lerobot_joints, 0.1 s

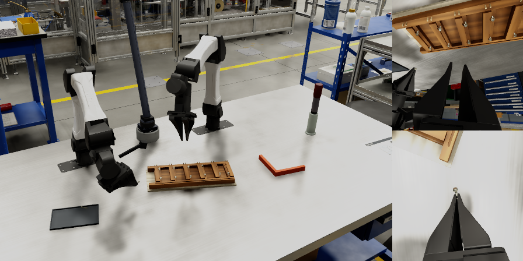R joints -5 12 111 57 67 75, 369 -221 65, 4 38 -92, 98 16 10, 2. L joints 55 4 99 47 101 4, 300 11 142, 44 -30 -85, 71 70 12, 17. Camera 1417 -640 873, -75 47 -48, 52 85 2
{"right_j1.pos": -4.8, "right_j2.pos": 11.8, "right_j3.pos": 111.2, "right_j4.pos": 56.8, "right_j5.pos": 67.4, "right_j6.pos": 74.9, "right_grip.pos": 2, "left_j1.pos": 54.6, "left_j2.pos": 3.8, "left_j3.pos": 98.8, "left_j4.pos": 46.9, "left_j5.pos": 100.9, "left_j6.pos": 4.4, "left_grip.pos": 23}

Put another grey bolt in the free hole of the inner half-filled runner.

{"right_j1.pos": -0.7, "right_j2.pos": 8.8, "right_j3.pos": 115.3, "right_j4.pos": 55.6, "right_j5.pos": 62.0, "right_j6.pos": 75.4, "right_grip.pos": 0, "left_j1.pos": 59.7, "left_j2.pos": -0.1, "left_j3.pos": 102.2, "left_j4.pos": 45.0, "left_j5.pos": 103.4, "left_j6.pos": 7.6, "left_grip.pos": 19}
